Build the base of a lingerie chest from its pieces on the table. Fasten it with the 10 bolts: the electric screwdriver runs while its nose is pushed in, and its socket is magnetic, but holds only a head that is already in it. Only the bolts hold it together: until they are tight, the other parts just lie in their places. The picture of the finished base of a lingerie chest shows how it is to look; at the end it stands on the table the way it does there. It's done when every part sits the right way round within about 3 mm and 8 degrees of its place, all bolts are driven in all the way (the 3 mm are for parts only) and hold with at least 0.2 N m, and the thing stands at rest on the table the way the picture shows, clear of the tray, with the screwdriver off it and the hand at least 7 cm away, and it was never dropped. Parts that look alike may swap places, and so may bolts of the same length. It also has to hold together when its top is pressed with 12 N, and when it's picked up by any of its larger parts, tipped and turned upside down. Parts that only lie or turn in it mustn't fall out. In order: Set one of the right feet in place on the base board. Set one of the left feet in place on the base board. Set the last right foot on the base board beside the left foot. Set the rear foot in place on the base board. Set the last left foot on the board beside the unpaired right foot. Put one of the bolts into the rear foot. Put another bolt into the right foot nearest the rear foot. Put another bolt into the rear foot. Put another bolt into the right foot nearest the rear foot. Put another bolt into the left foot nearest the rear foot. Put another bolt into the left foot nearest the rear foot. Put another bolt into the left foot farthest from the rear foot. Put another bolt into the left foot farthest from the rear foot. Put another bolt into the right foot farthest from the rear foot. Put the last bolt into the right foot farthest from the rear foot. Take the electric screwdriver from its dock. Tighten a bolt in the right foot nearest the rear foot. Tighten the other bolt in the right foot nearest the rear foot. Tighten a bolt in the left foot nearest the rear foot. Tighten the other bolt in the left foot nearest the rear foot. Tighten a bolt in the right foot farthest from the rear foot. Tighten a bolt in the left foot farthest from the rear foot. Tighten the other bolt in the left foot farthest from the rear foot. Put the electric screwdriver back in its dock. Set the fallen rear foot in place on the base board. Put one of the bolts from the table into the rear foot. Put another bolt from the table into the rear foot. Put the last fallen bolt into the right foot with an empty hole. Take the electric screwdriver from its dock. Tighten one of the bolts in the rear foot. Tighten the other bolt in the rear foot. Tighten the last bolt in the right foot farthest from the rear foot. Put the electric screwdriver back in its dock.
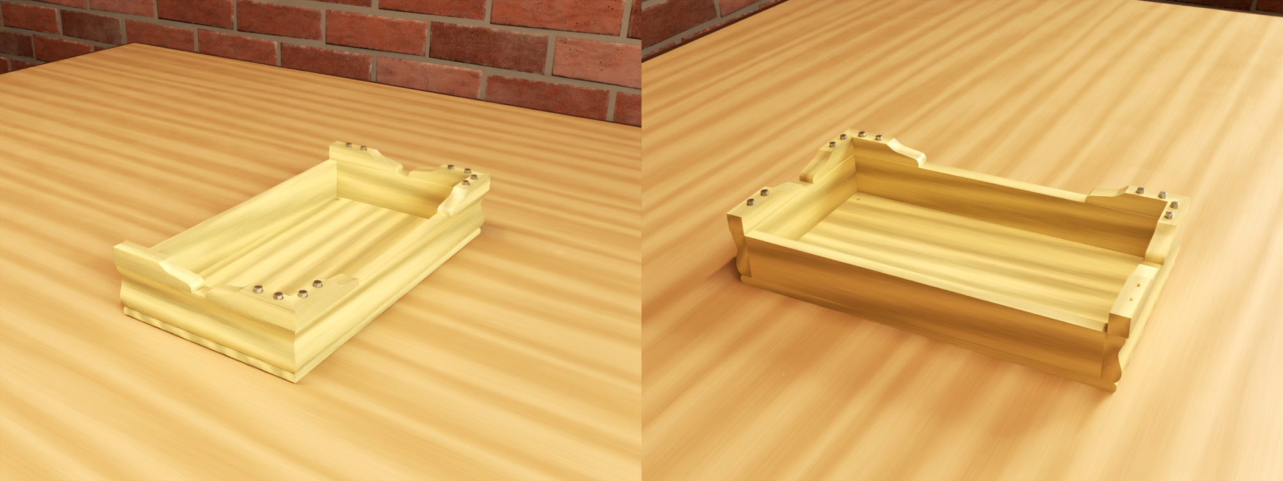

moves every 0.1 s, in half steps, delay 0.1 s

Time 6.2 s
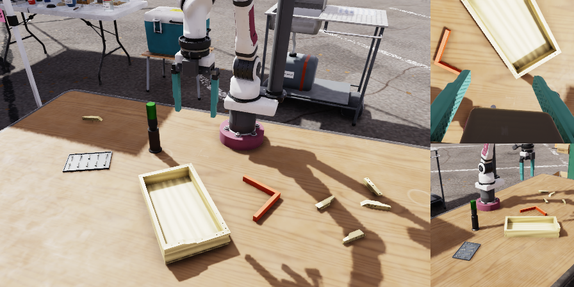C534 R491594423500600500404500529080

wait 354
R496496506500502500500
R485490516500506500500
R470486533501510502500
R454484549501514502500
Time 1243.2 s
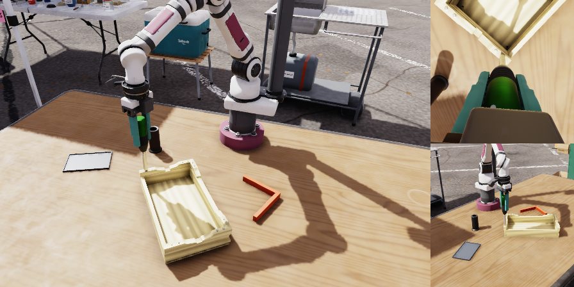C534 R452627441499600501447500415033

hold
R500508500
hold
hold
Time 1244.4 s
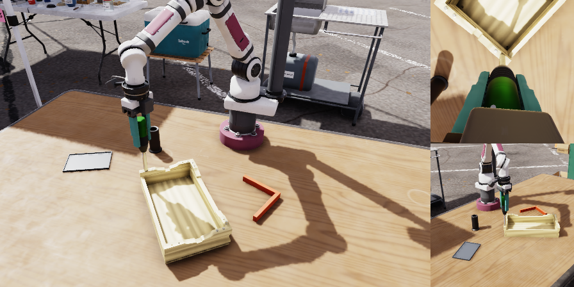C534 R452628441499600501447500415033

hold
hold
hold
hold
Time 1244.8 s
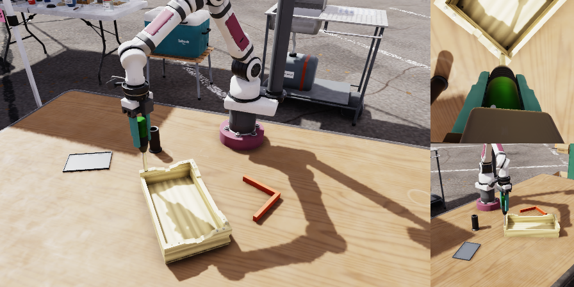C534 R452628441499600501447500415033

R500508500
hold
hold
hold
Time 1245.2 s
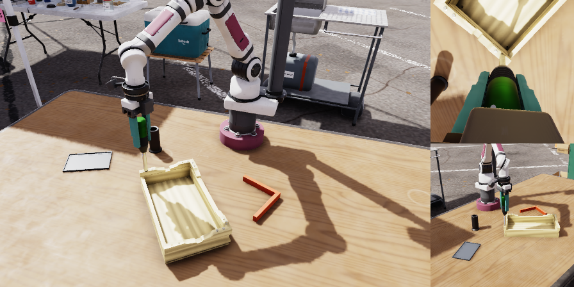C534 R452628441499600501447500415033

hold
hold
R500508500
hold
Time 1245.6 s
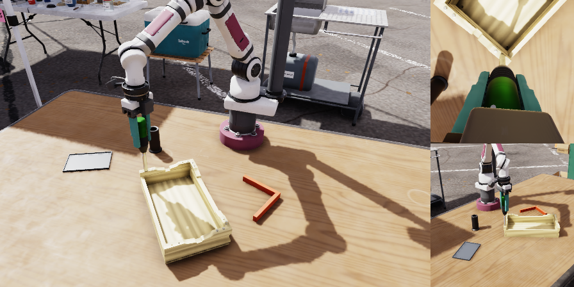C534 R452628441499600501447500415033

hold
hold
hold
hold
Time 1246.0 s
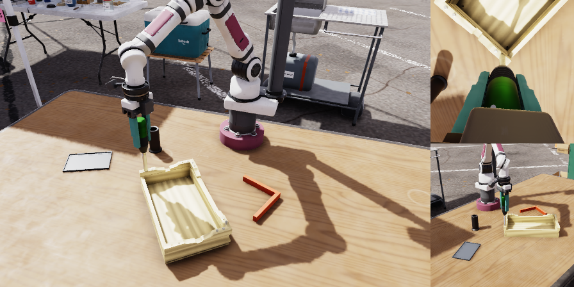C534 R452628441499600501448500415033

hold
hold
hold
hold
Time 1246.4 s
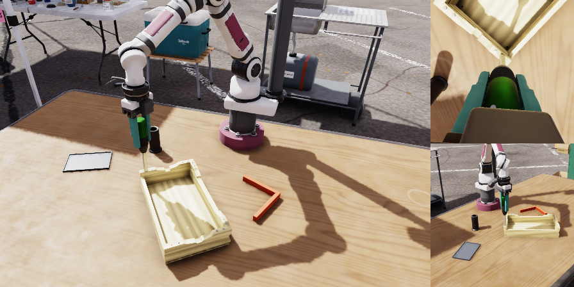C534 R452628441499600501447500415033

hold
hold
hold
R501504502
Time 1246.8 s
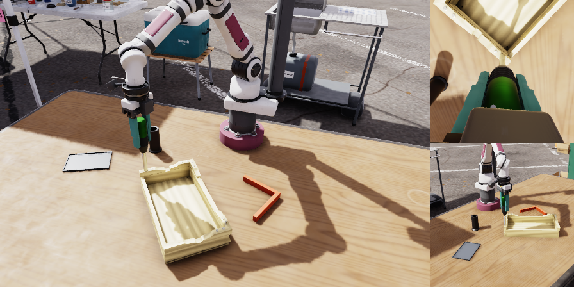C534 R452628441499600501447500415033

R500500500501500502500
R501500497505500502500
R502502493510500503500
R503504490514500503500
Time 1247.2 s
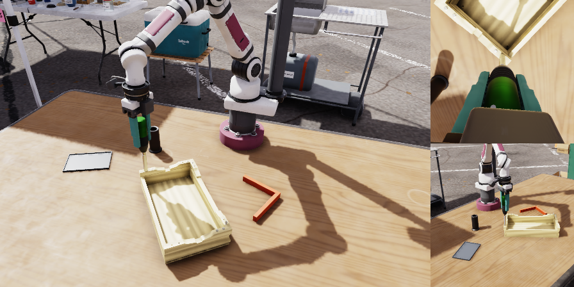C534 R453628440498600503447501415033

R503504486517500504500
R503504484518500504500
R504506483519500506500
R504508483519500506500
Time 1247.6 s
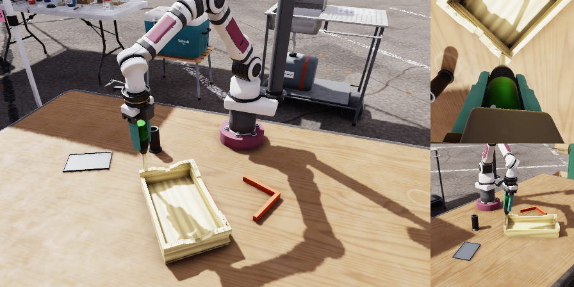C534 R453628437496599516447511416033

R504508482519500506500
R503508484518500504500
R503508486515498505500
R502508489512498504500
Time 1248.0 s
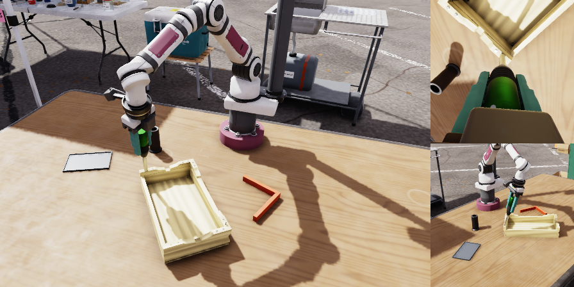C534 R454629434492595530446521418033

R501506491507500502500
R499500496503500501500
R497494499498500501500
R497486503494500500500
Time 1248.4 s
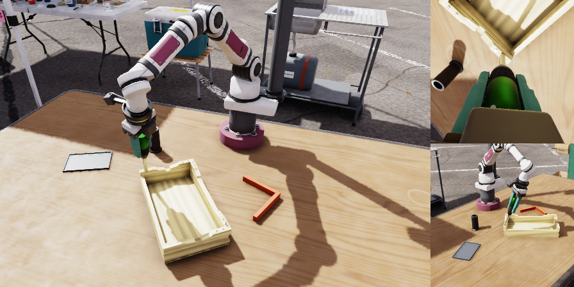C534 R454629433491593535446525420033

R501478504491500499500
R512476498493500498500
R524478485493500498500
R540478470492500496500
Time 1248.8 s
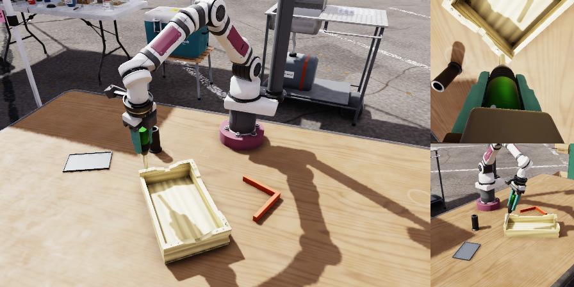C534 R456625432492595529446521418033

R554478461490500497500
R563484453489500498500
R570492446488500496500
R574496442488500496500
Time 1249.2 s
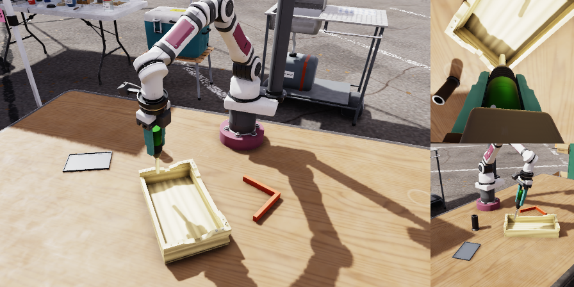C534 R467622424493597522447515417033

R576498441488500496500
R576496441488500496500
R576496441488500496500
R574498442488500496500
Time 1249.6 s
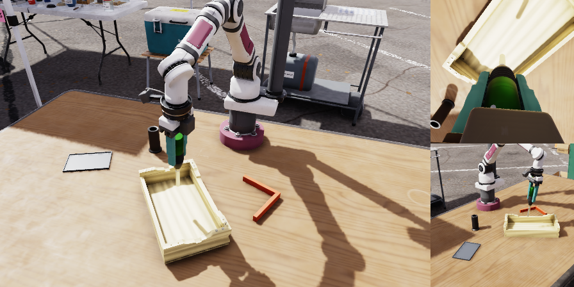C534 R482621412495599515447510416033

R575498444488500496500
R575498444485500495500
R573498443486500497500
R568500447488500496500
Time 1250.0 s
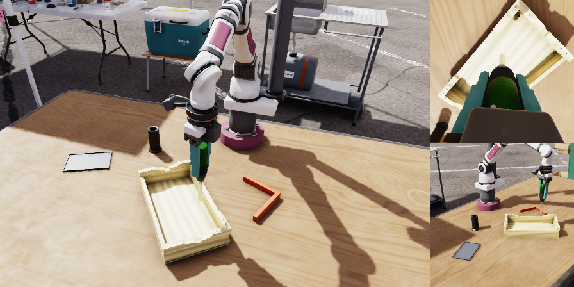C534 R497621400497600506447503415033

R561504452492500496500
R549508460495500498500
R536512470
R524510478497500499500
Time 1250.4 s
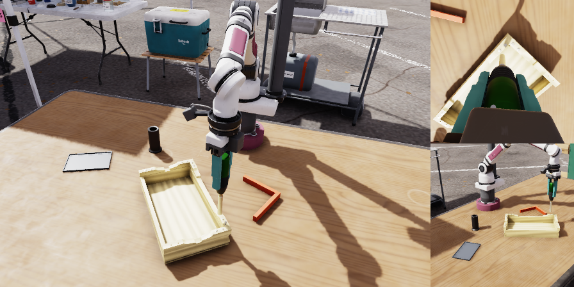C534 R509622391498600501447500415033

R516508485
hold
hold
hold
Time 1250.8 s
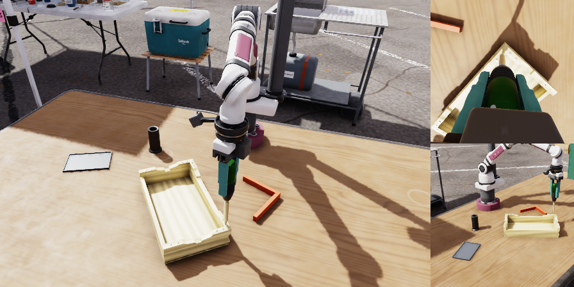C534 R512624388499600501447500415033

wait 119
R500502500
R503504501
hold
hold
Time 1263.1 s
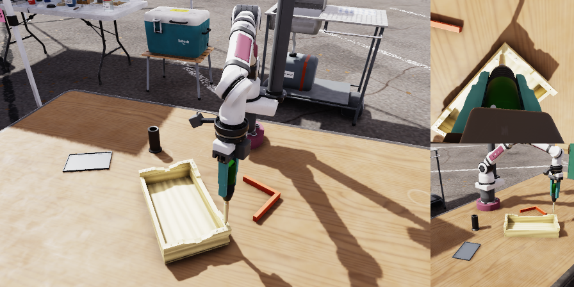C534 R512624389499600501447500415033

hold
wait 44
R498498501
hold
hold
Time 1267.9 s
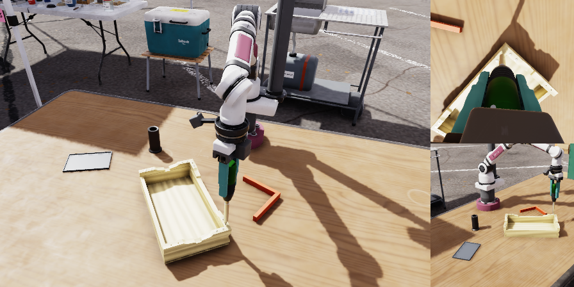C534 R512624389499600501447500415033

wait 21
R500500500
R500506500
R500508500
R500510500
R500510500
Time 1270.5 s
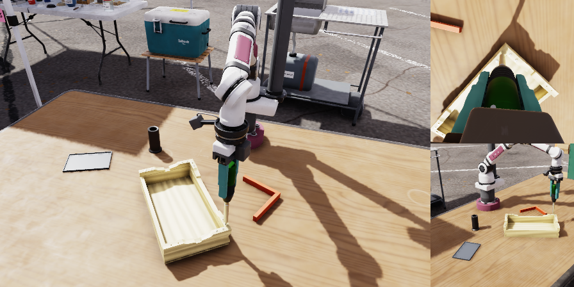C534 R512625389499600501447500415033

hold
hold
R500506500
hold
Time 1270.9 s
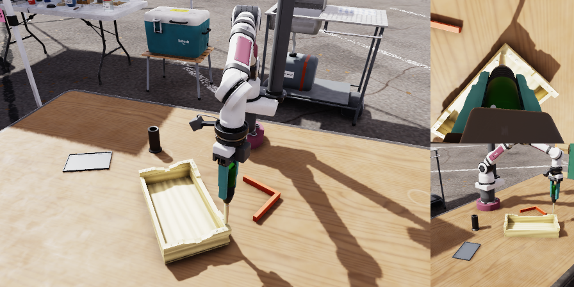C534 R512626389499600501447500415033

hold
R500506500
R500508500
hold
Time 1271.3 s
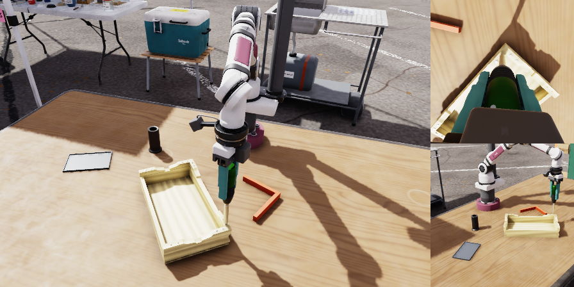C534 R512627389499600501447500415033

hold
R500506500
R500508500
hold
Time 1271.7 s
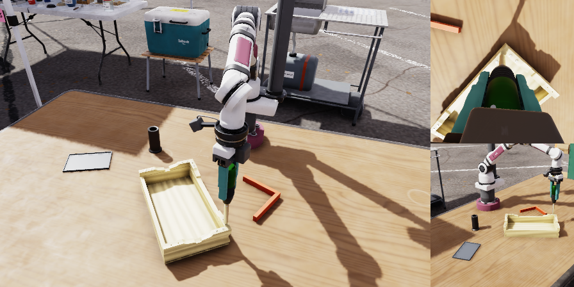C534 R512627389499600501447500415033

hold
hold
R500508500
hold
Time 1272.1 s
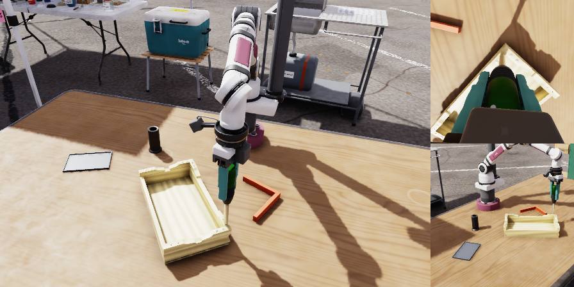C534 R512627389499600501447500415033

hold
hold
R500508500
hold
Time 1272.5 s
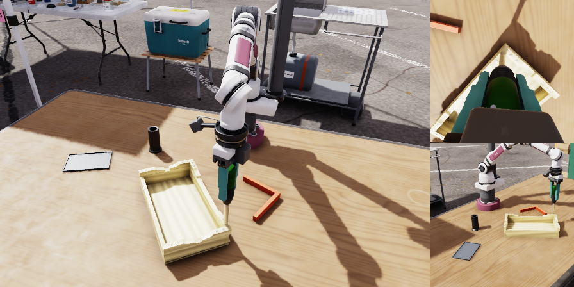C534 R512627389499600501447500415033

hold
hold
R500508500
hold
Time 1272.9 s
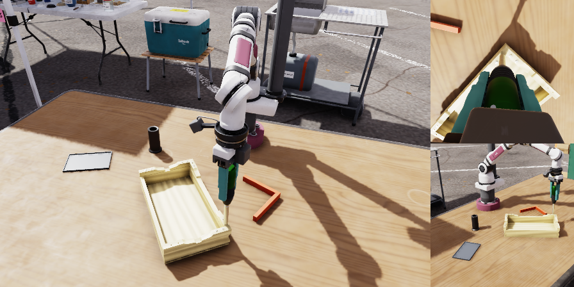C534 R512627389499600501447500415033

hold
R500508500
hold
hold
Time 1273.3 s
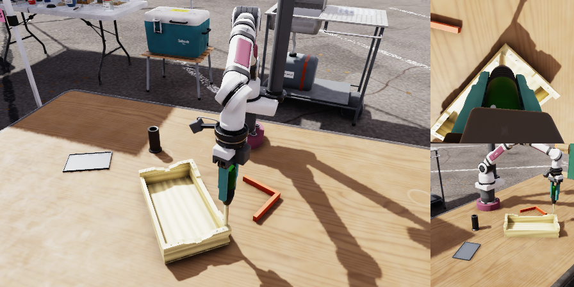C534 R512628389499600501447500415033

R500508500
hold
hold
R500508500
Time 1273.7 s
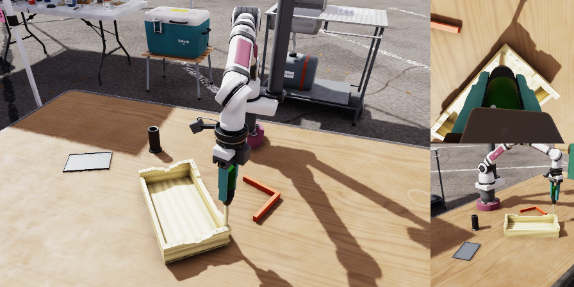C534 R512628389499600501447500415033

hold
hold
R500508500
hold
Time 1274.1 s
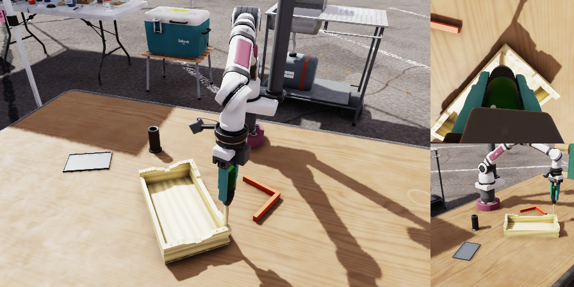C534 R512628389499600501447500415033

hold
R500508500
hold
hold
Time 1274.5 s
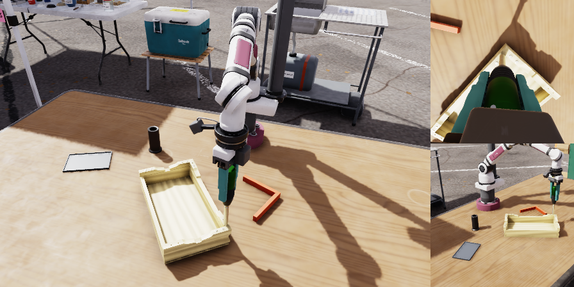C534 R512628389499600501447500415033

R500508500
hold
hold
R500508500
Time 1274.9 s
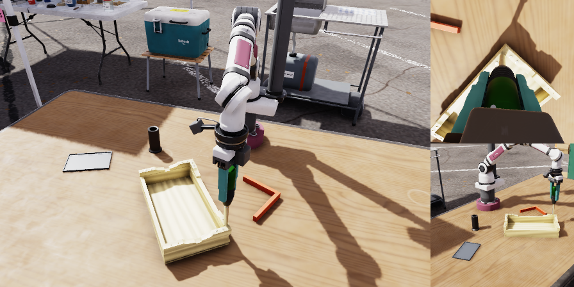C534 R512628389499600501447500415033

hold
hold
R500508500
hold
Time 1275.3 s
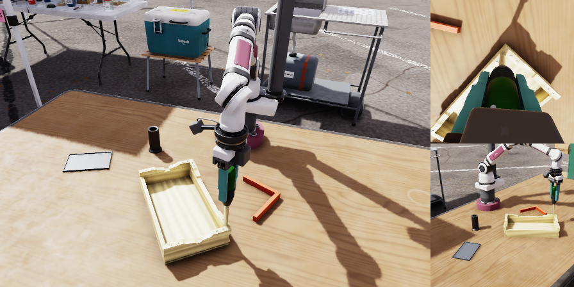C534 R512628389499600501447500415033

hold
R500508500
hold
hold
